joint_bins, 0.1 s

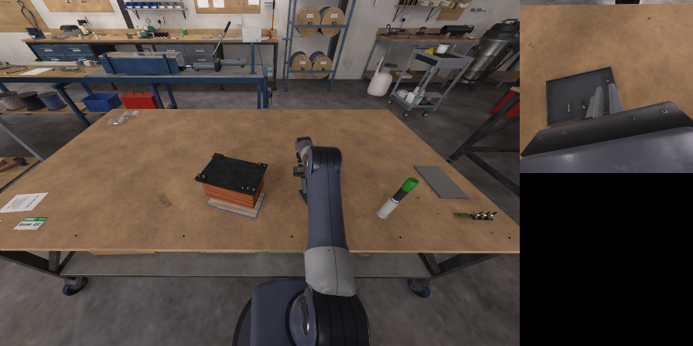R joints 5 74 38 -9 109 -25, 554 -76 37, -66 -9 -75, -29 95 14, 12. Torso joints 430. Base. Head 0 45. Camera 23 153 698, 70 0 -71, 0 -100 0

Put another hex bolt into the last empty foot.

128 124 138 128 122 129 28 128 128 128 128 128 128
